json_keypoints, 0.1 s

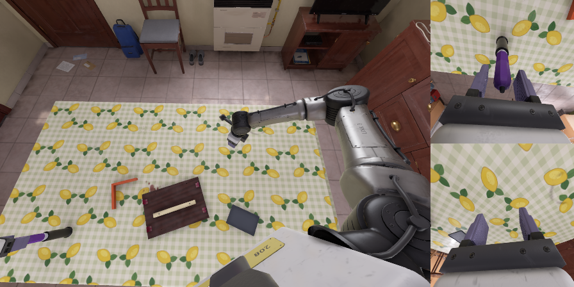R 422 -260 159, 0 0 -100, 43 -90 0, 60. L 442 682 215, 2 -1 -100, -52 -86 0, 50. Base. Camera 209 -27 873, 32 -17 -93, -48 -88 0
{"right": {"points": [422.0, -259.6, 279.2, 404.8, -223.5, 159.2, 439.1, -296.1, 159.3]}, "left": {"points": [440.4, 682.7, 334.9, 424.4, 651.8, 214.9, 460.5, 711.3, 215.0]}, "base": [0.0, 0.0, 0.000]}

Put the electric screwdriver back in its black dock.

{"right": {"points": [422.3, -259.3, 279.3, 404.9, -223.3, 159.2, 439.1, -295.9, 159.3]}, "left": {"points": [440.2, 684.1, 362.9, 424.1, 653.1, 243.0, 460.1, 712.7, 242.9]}}
